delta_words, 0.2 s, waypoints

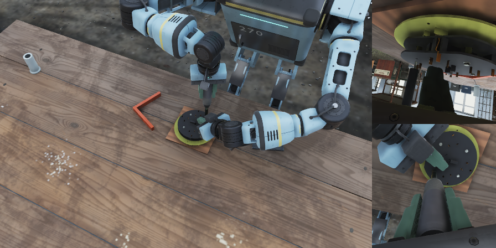R 50 875 746, 0 100 0, -100 0 -4, 31. L 30 1009 731, -46 57 68, -83 0 -56, 0. Base. Camera 1068, -2 82 58, 100 3 0

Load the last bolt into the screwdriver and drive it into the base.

R down 1 away 1 close 31 L down 5 B500500500
